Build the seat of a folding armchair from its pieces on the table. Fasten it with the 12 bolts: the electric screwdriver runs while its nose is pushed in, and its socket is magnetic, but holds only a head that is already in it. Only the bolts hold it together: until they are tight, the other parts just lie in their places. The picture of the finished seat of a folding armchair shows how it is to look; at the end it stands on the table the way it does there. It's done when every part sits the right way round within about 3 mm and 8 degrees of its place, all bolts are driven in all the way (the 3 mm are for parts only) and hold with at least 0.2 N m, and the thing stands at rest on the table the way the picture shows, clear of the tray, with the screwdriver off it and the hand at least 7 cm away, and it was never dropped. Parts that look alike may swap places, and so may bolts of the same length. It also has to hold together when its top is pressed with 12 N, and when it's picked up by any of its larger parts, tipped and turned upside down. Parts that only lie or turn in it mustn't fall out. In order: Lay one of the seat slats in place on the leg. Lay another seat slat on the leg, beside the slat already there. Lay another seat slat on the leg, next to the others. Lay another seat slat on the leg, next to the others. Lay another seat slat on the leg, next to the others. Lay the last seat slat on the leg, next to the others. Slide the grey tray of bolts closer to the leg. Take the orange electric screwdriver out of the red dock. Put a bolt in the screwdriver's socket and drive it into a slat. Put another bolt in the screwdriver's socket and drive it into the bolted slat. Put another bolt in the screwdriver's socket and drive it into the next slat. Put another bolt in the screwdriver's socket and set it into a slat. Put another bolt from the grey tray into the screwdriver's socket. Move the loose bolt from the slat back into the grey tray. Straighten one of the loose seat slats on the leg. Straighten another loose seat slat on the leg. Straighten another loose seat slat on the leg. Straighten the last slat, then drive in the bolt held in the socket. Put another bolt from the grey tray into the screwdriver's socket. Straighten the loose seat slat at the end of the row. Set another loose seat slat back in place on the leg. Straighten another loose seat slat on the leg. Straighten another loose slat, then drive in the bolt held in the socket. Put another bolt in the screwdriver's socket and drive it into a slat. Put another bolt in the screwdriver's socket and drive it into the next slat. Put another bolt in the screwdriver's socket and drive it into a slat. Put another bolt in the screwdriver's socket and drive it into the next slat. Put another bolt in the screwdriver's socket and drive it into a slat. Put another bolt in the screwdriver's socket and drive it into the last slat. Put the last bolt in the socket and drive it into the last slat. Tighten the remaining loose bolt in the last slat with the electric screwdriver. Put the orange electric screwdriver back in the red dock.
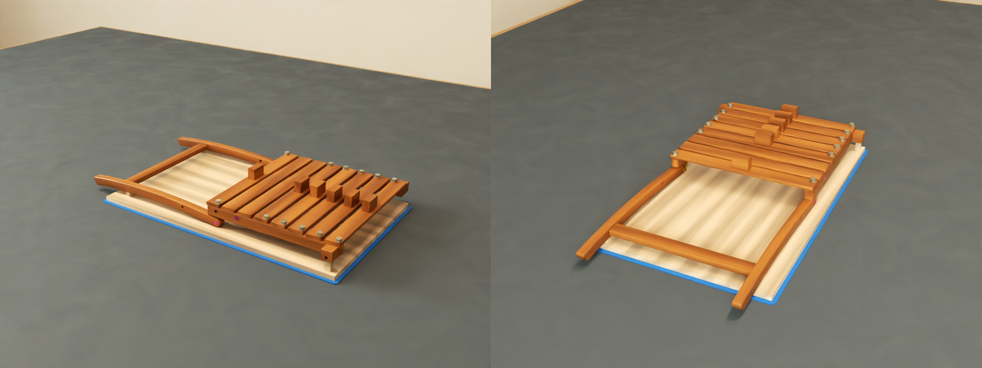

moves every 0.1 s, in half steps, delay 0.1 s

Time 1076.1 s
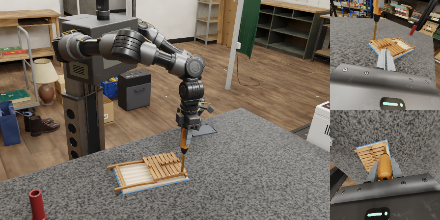C527 R528658510497600498536499407031e472566511 L531680558466516407406500535002e550632675

hold
R500504500
hold
hold
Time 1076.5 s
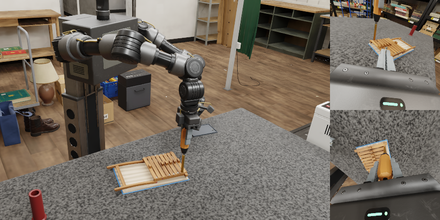C527 R528658510497600498536499407031e472566511 L531680558466516407406500535002e550632675

hold
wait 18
R498490500
R498470502
R498466502
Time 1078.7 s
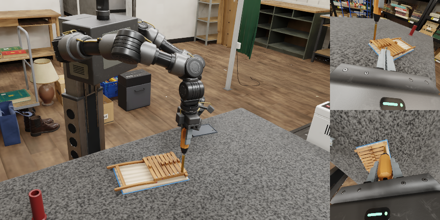C527 R528657510497600498536499407031e472565510 L531680557466516407406500535002e550632675

hold
hold
hold
hold
